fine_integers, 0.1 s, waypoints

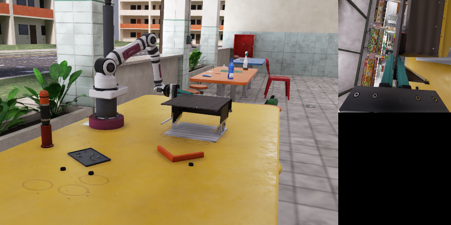R 365 209 910, 88 -48 0, -3 -6 -100, 7. Camera 773 -1317 1193, -31 92 -23, 94 33 3
36462,20917,90999,-9856,15480,-16117,722

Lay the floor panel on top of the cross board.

36461,20916,90489,-9927,15437,-16083,0
